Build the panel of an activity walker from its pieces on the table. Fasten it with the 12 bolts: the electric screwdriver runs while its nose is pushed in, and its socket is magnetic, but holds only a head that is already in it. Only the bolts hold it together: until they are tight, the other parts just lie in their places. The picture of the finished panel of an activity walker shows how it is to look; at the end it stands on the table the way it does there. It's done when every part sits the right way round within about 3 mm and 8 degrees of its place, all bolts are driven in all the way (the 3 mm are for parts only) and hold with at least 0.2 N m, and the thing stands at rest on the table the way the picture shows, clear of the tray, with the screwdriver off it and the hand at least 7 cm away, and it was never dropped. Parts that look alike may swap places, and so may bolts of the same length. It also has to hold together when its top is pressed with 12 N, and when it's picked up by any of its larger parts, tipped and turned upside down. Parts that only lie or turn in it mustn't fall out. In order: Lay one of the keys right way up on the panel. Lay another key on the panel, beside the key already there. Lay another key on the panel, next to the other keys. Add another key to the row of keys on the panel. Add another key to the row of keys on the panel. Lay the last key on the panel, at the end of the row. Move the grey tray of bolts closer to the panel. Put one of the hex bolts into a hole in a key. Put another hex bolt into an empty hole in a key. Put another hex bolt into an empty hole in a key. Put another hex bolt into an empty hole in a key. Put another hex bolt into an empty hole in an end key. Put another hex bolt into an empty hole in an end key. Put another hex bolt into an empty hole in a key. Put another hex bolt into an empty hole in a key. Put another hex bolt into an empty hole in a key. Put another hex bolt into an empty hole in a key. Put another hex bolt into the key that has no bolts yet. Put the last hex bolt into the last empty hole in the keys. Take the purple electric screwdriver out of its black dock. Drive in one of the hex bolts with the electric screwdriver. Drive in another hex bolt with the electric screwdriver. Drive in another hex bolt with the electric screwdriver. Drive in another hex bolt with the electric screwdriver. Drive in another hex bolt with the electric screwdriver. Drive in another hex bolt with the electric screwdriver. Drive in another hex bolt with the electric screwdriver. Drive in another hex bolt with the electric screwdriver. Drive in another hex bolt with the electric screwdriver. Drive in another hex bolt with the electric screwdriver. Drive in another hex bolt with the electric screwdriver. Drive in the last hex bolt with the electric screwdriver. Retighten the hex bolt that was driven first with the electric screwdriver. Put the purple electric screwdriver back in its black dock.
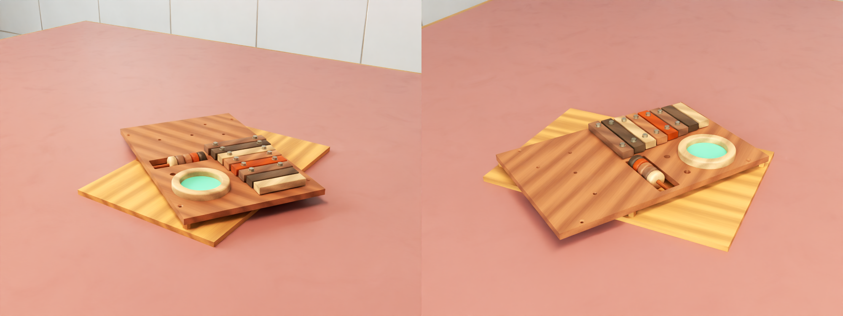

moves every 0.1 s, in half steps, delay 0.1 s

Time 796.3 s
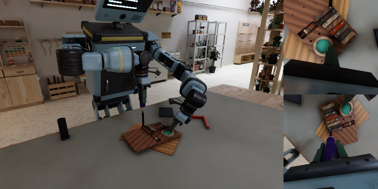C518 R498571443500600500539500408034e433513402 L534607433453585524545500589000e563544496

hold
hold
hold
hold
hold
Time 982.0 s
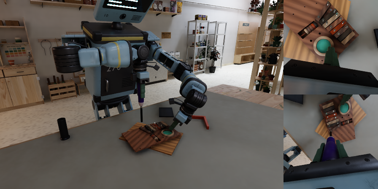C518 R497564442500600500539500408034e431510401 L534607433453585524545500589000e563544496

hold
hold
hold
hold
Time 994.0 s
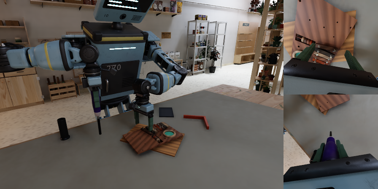C518 R449562411500600500539500408034e372509404 L499603434502600498434502575093e553547489

hold
hold
hold
hold
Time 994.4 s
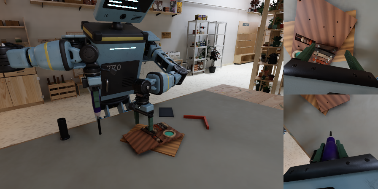C518 R449562411500600500539500408034e372509404 L499603434502600498434502575093e553547489

hold
hold
hold
hold
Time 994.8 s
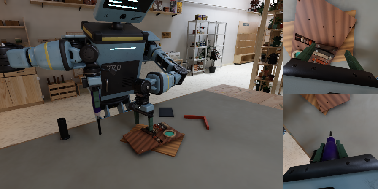C518 R449562411500600500539500408034e372509404 L499603434502600498434502575093e553547489

hold
hold
hold
hold
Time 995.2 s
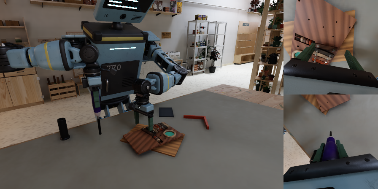C518 R449562411500600500539500408034e372509404 L499603434502600498434502575093e553547489

hold
hold
hold
hold
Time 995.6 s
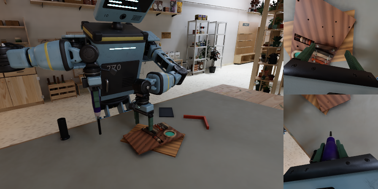C518 R449562411500600500539500408034e372509404 L499603434502600498434502575093e553547489

hold
hold
hold
hold
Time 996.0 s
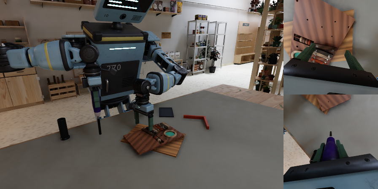C518 R449562411500600500539500408034e372509404 L499603434502600498434502575093e553547489

hold
hold
hold
hold
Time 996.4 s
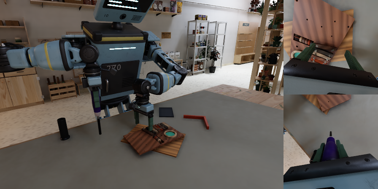C518 R449562411500600500539500408034e372509404 L499603434502600498434502575093e553547489

hold
hold
hold
hold
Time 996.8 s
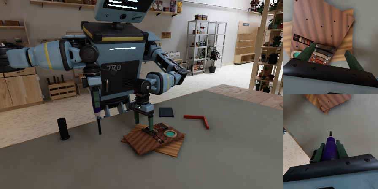C518 R449562411500600500539500408034e372509404 L499603434502600498434502575093e553547489

hold
hold
hold
hold
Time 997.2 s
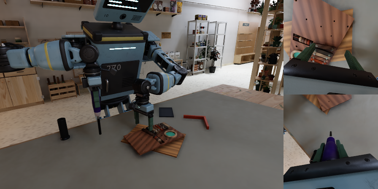C518 R449562411500600500539500408034e372509404 L499603434502600498434502575093e553547489

hold
hold
hold
hold
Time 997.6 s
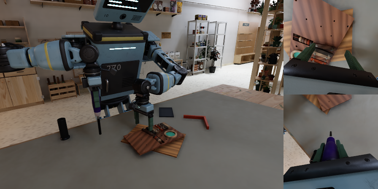C518 R449562411500600500539500408034e372509404 L499603434502600498434502575093e553547489

hold
hold
hold
hold
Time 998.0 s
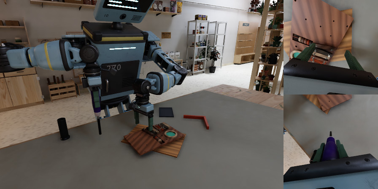C518 R449562411500600500539500408034e372509404 L499603434502600498434502575093e553547489

hold
hold
hold
hold
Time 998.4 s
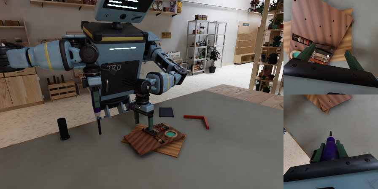C518 R449562411500600500539500408034e372509404 L499603434502600498434502575093e553547489

hold
hold
hold
hold
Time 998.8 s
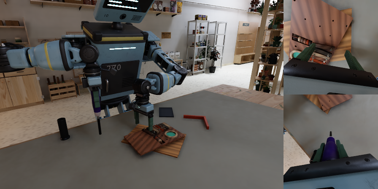C518 R449562411500600500539500408034e372509404 L499603434502600498434502575093e553547489

hold
hold
hold
hold
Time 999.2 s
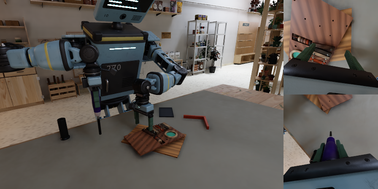C518 R449562411500600500539500408034e372509404 L499603434502600498434502575093e553547489

hold
hold
hold
hold
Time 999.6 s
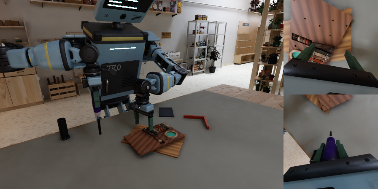C518 R449562411500600500539500408034e372509404 L499603434502600498434502575093e553547489

hold
hold
hold
hold
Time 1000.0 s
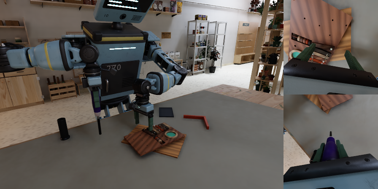C518 R449562411500600500539500408034e372509404 L499603434502600498434502575093e553547489

hold
hold
hold
hold
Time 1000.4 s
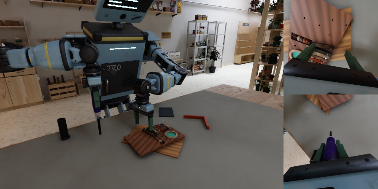C518 R449562411500600500539500408034e372509404 L499603434502600498434502575093e553547489

hold
hold
hold
hold
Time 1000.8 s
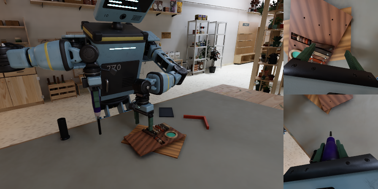C518 R449562411500600500539500408034e372509404 L499603434502600498434502575093e553547489

hold
hold
hold
hold
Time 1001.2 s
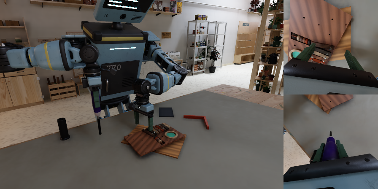C518 R449562411500600500539500408034e372509404 L499603434502600498434502575093e553547489

hold
hold
hold
hold
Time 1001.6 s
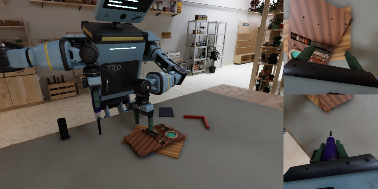C518 R449562411500600500539500408034e372509404 L499603434502600498434502575093e553547489

hold
hold
hold
hold
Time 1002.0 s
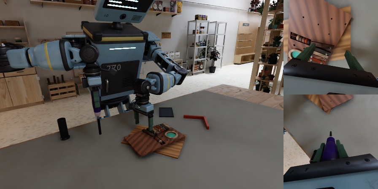C518 R449562411500600500539500408034e372509404 L499603434502600498434502575093e553547489

hold
hold
hold
hold
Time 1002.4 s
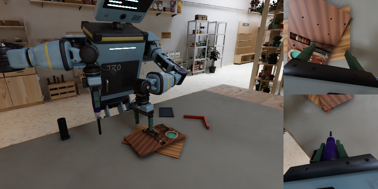C518 R449562411500600500539500408034e372509404 L499603434502600498434502575093e553547489

hold
hold
hold
hold
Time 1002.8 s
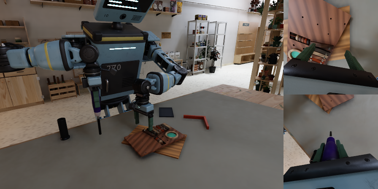C518 R449562411500600500539500408034e372509404 L499603434502600498434502575093e553547489

hold
hold
hold
hold
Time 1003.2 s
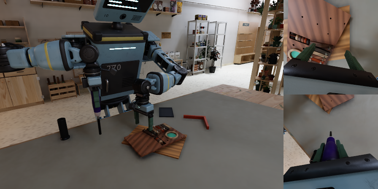C518 R449562411500600500539500408034e372509404 L499603434502600498434502575093e553547489

hold
hold
hold
hold
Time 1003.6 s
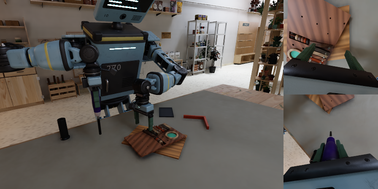C518 R449562411500600500539500408034e372509404 L499603434502600498434502575093e553547489

hold
hold
hold
hold
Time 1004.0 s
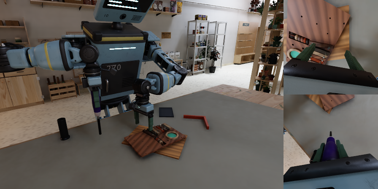C518 R449562411500600500539500408034e372509404 L499603434502600498434502575093e553547489

hold
hold
hold
hold
